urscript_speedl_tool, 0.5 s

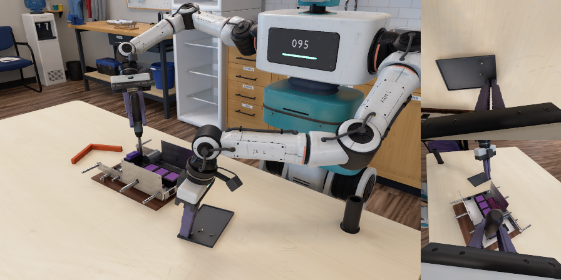R -244 417 1047, 21 76 -61, -95 0 -31, 30. L -66 559 680, -22 97 9, -36 0 -93, 6. Base. Camera 577, 0 42 91, 100 1 0

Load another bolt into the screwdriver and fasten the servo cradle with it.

speedl(in_tool([-0.007, 0.001, 0.008, 0.00, 0.00, 0.00]), a=5) # right
rq_move(255) # right
speedl(in_tool([0.000, 0.000, 0.000, 0.00, 0.00, 0.00]), a=5) # left
rq_move(239) # left
set_base([0.000, 0.000, 0.000])
